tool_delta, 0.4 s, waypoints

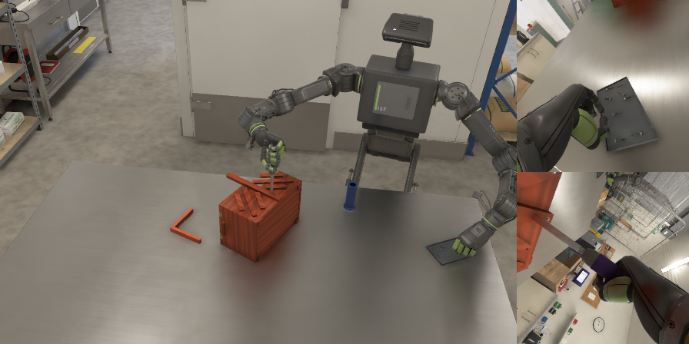R 48 972 1321, -18 16 -97, 98 12 -16, 0, tips 35 64 103, 20 36 70, 6 35 70, -10 32 65, -21 39 55. L 730 1306 1289, -5 99 9, 88 0 48, 0, tips 18 -36 106, 19 -59 108, 6 -43 74, -10 -40 66, -22 -39 60. Base. Camera 2090, 1 60 80, 100 -1 0

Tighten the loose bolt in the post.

R507501502501500500500t499502500i502508487m500509489r500511487l501499500 L500500500500500500499t500500500m500500500r500500500l500500500 B500500500
